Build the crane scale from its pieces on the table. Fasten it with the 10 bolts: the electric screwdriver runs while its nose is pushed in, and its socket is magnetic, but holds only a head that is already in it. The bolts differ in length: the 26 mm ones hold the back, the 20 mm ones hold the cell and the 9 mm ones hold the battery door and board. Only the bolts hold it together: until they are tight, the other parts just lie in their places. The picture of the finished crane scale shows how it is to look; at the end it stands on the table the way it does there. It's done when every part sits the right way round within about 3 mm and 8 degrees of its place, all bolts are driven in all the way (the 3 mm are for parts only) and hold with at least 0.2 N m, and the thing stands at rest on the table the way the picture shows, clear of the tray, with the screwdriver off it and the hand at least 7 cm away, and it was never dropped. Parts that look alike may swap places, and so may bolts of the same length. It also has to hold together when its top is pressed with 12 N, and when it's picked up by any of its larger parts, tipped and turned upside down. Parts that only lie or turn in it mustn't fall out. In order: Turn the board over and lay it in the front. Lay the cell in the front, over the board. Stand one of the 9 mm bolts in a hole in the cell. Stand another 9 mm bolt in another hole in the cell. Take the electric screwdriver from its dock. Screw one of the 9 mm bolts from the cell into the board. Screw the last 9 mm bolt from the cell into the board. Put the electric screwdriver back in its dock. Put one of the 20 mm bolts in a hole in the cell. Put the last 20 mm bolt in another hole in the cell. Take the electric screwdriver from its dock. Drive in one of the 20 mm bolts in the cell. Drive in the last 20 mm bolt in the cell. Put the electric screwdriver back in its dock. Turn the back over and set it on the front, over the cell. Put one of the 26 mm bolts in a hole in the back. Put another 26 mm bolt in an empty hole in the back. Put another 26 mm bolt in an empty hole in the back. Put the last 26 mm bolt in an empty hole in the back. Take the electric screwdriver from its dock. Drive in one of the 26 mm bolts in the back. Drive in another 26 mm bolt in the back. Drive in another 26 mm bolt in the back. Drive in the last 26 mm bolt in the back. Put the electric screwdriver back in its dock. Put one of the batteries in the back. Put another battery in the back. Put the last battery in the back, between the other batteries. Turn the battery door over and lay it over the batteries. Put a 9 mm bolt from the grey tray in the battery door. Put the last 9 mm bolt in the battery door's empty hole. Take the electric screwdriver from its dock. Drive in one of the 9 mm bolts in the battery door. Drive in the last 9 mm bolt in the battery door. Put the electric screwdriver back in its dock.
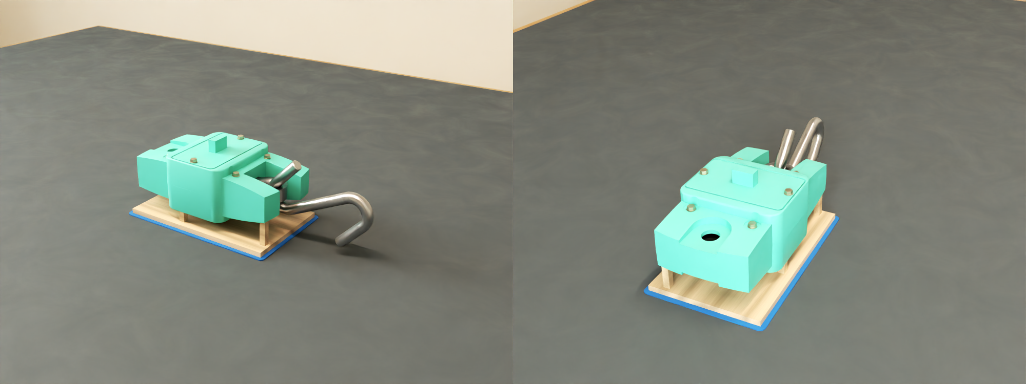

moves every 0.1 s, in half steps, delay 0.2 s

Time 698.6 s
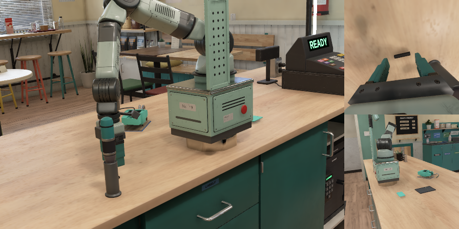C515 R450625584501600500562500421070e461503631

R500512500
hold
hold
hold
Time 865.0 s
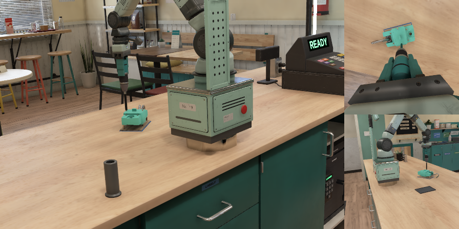C515 R447580728500600500475500403037e494467688

R499506502
R499506502
hold
hold
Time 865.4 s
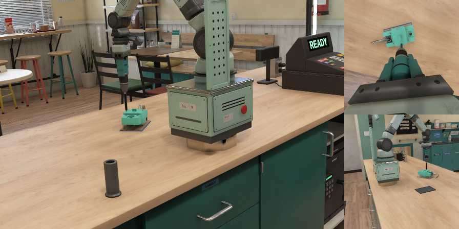C515 R447580728500600500475500403037e494467688

hold
R500508500
hold
hold
hold
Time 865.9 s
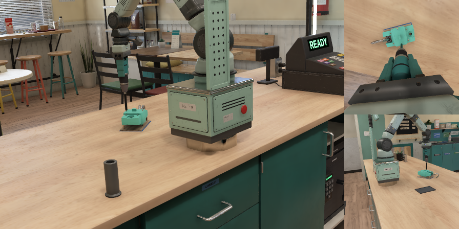C515 R447581728500600500475500403037e494468689

R499508502
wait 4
R499510502
hold
hold
hold
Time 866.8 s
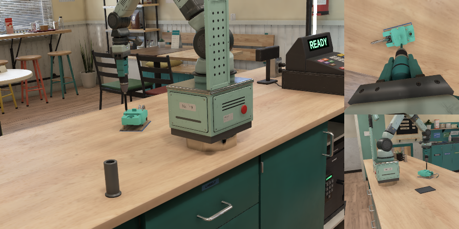C515 R447581728500600500475500403037e494468689

R500510500
hold
hold
R500512500
hold
R500498500500500500500
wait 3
